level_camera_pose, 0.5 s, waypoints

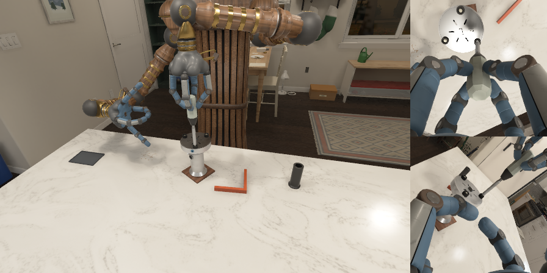R -268 418 839, 96 8 -28, -28 0 -96, 8, tips 0 -14 163, 145 0 158, 0 14 163, -146 0 158. L -61 307 713, 0 100 -3, 98 -1 -19, 27, tips 0 22 178, 22 -2 177, -4 -24 178, -24 2 178. Base. Camera 1434, -2 53 85, 100 5 0
R433604460596508472472500404008t500500500i500500500m500500500r500500500 L485577428500600497598499481027t500500500i500500500m500500500r500500500 B500500500

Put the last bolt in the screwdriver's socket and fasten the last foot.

Rm500499500 L485577428500600497598499481013t500477487i471503482m501533480r532498480
